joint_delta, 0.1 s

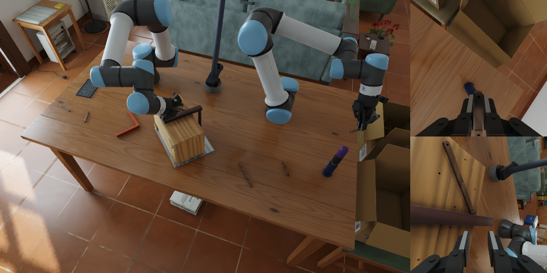R joints 20 26 69 56 64 -55, 462 -18 278, -69 20 -70, -62 33 71, 26. L joints -89 -27 128 115 73 -140, 270 765 270, 30 22 -93, 74 56 37, 11. Camera 1204 375 1169, -57 -20 -80, -34 94 0

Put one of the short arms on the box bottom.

R487561427400452483500 L562507505545464551489
